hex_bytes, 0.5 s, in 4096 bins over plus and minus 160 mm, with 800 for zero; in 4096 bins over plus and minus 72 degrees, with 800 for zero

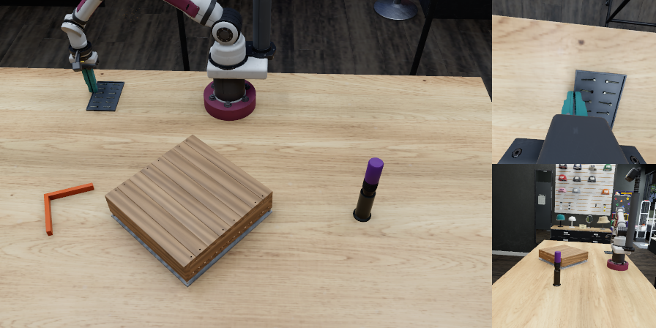R -528 1064 1310, 0 100 1, 100 0 -4, 3. Camera 1080, -1 74 67, 100 1 0

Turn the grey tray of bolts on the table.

6B67DA7FB7FD7F7652FF3
